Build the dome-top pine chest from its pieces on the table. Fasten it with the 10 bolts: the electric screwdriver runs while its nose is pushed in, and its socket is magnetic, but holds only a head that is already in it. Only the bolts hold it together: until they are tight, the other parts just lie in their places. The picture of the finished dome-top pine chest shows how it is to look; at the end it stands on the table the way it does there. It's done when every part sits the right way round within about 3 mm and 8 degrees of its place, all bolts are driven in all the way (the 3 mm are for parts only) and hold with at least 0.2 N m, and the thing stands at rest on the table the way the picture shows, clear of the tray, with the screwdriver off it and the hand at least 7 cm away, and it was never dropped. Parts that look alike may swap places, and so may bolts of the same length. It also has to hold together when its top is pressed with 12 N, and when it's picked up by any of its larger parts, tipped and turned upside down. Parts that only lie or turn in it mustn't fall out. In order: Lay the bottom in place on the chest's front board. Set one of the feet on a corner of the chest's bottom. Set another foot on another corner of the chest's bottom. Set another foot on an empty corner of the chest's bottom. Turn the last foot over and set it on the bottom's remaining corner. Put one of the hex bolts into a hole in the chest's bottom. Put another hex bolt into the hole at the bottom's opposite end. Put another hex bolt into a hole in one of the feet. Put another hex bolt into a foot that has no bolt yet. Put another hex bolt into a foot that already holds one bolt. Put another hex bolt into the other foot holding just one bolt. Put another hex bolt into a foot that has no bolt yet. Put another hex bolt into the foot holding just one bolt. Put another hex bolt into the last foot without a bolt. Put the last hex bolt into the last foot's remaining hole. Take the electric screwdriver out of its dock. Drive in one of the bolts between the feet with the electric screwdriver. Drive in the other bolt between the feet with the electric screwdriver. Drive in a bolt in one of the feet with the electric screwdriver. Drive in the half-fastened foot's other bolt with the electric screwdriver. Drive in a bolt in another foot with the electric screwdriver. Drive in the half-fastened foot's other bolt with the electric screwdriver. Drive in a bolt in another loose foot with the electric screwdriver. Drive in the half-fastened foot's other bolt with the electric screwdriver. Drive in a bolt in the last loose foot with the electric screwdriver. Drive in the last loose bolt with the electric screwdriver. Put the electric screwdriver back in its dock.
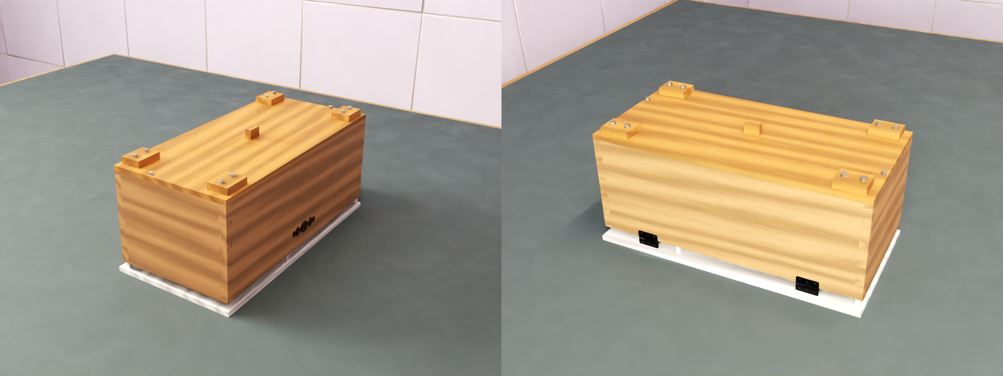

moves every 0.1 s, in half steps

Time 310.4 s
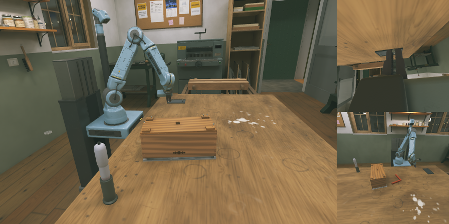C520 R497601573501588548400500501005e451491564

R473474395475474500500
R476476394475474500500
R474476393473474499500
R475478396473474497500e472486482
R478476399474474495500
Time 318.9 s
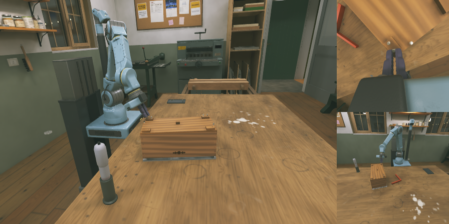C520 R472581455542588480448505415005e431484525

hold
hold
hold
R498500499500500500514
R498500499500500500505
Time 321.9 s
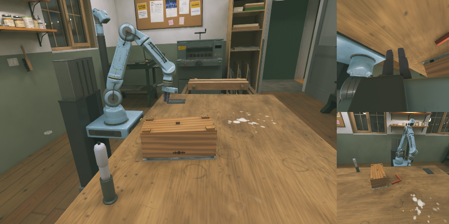C520 R492593548483597483579503438011e442485555

R524516593483456513500
R528516595481456510500
R528520595480456508500
R528520590478456507500
R527520592479456505500
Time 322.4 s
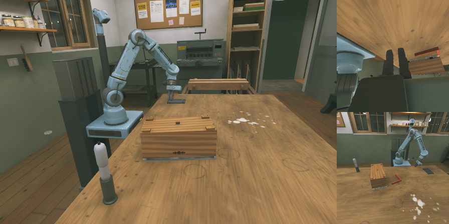C520 R499598573488590458597502476011e451493573

R526518594480456503500e516538580
R526516594478456501500
R528514595477456498500
R531514593478456496500
R532516596478456496500
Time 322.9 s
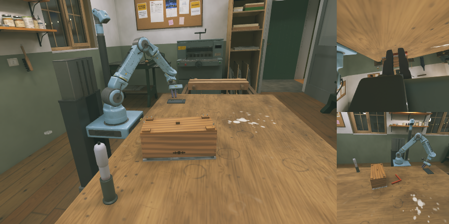C520 R507602599510579439598501517011e454504594

R533516592480458495500
R535514593481456493500
R535514593480456491500
R532518596481456489500
R530518589483460488500
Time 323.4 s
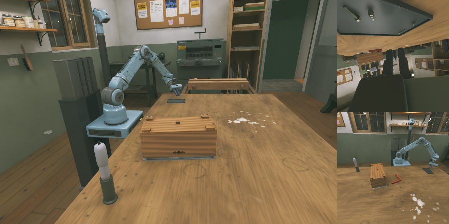C520 R516607626541565436583501555011e452519613

R528518578487464489500
R517522548492476493500
R508522520496488494500
R502514505
hold
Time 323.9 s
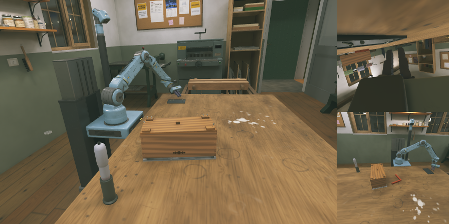C520 R519611635554558440574500567011e449527621

hold
hold
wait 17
R503502497
R511508487500498500500
R519514477500496500500
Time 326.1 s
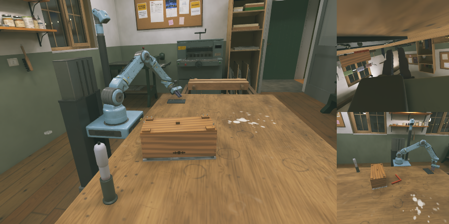C520 R521612633555559440573500568011e450527621

R523518472500494500500
R522518474
R517516483
R509512493
R503510497
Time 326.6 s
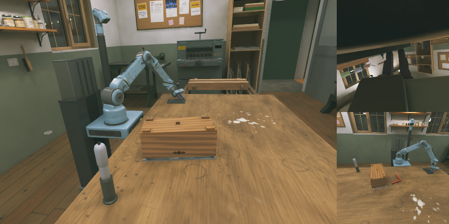C520 R525617628556559442572500569011e454528620

R501506498
R500504500
R500502500
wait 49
R500502500499500502495
R500502500499500502495
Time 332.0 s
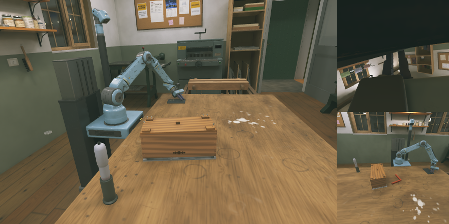C520 R525617628556559442572501570007e454529620

R500502500500500500489
hold
hold
hold
R499492496501500503500
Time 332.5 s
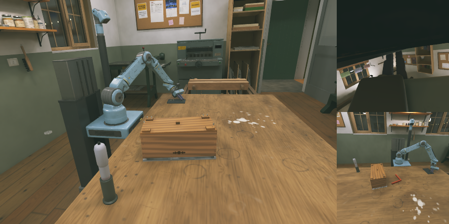C520 R525617628556559442572500570006e454529620

R498474489501502503500
R494456470505508504500
R484450443512518508500
R478446422517526512500
R475448415516528514500
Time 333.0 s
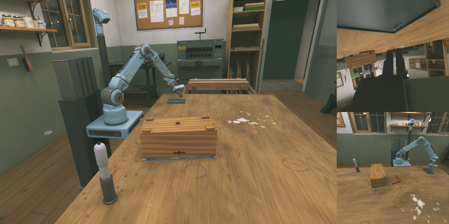C520 R521605614543568441581500559006e454516609

R475448415517528512500
R475446415519530511500
R474444417519530511500
R475442419519530511500
R476440424520528509500
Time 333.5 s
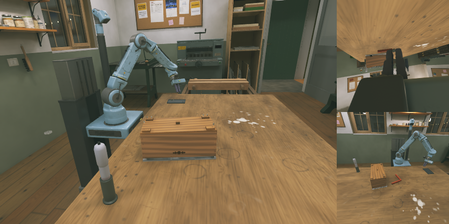C520 R515591594522580445593500537006e451499587

R477440422521528507500
R475442419521528505500
R473444420521528505500
R474446423522528504500
R476446424522530504500
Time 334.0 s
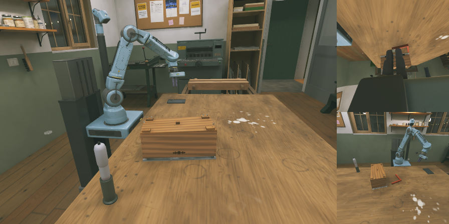C520 R508574570504592461600500509006e441487566

R479450421521528501500
R478456412519528500500
R476470407519526500500
R476486405520524498500
R476498405516520497500
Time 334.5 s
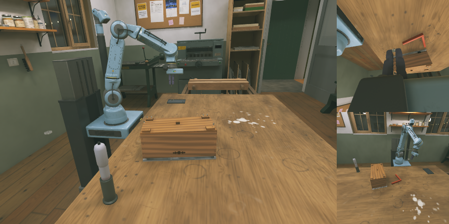C520 R501565545496598479599500484006e430482552

R479502404514520496500
R479504402514520496500
R479502402514520496500
R478502405515520495500
R476502405515520495500
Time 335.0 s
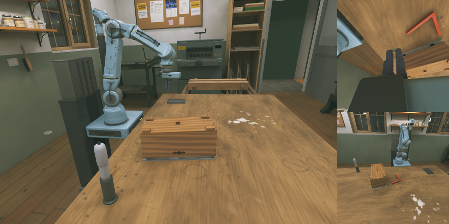C520 R496566519498600494594500465006e426481545

R474500404515520495500
R477500403515520495500
R478500401513520492500e524506479
R480502400513520492500
R481504402513520492500
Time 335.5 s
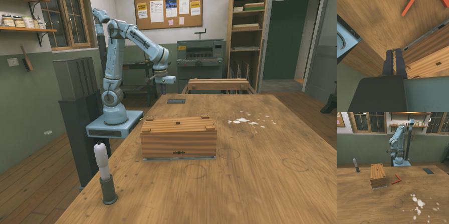C520 R490566491504600508585500448006e431482538

R481504398512522491500
R480502400512520491500
R476502398512520489500
R476504398512522489500
R478508399512522489500
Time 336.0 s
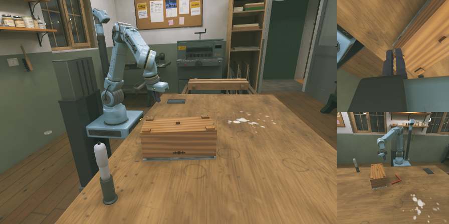C520 R484567463516597517573500432006e441487524

R480512400513522488500
R477514403511522487500
R474514404509522486500e516538425
R478514405510524484500
R482514411510522484500
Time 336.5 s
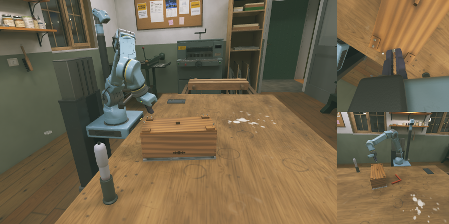C520 R478571437533592522557500418006e446497503

R485514416509520486500
R490518433506516489500
R494522462502510494500
R496516486501504498500
R499508497
